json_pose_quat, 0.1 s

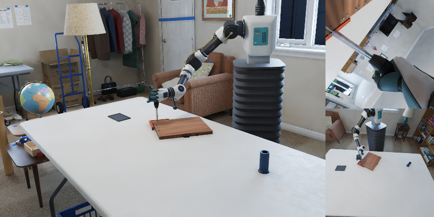R 338 -699 179, 3 -100 -2, 100 3 3, 0, tips 35 64 103, 20 38 68, 6 37 68, -9 34 62, -23 34 57. Base. Camera 2206 -254 692, -94 -17 -29, -17 98 -4
{"arm": {"position": [0.338, -0.699, 0.179], "rotation": [0.509, 0.503, 0.505, -0.482], "gripper": 0.000, "thumb": [0.035, 0.064, 0.103], "index": [0.020, 0.038, 0.068], "middle": [0.006, 0.037, 0.068], "ring": [-0.009, 0.034, 0.062], "little": [-0.023, 0.034, 0.057]}, "base": [0.000, 0.000, 0.000]}

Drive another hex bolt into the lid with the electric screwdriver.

{"arm": {"position": [0.340, -0.700, 0.179], "rotation": [0.508, 0.504, 0.507, -0.481], "thumb": [0.034, 0.065, 0.102], "index": [0.022, 0.047, 0.057], "middle": [0.006, 0.046, 0.057], "ring": [-0.010, 0.043, 0.051], "little": [-0.023, 0.043, 0.053]}}
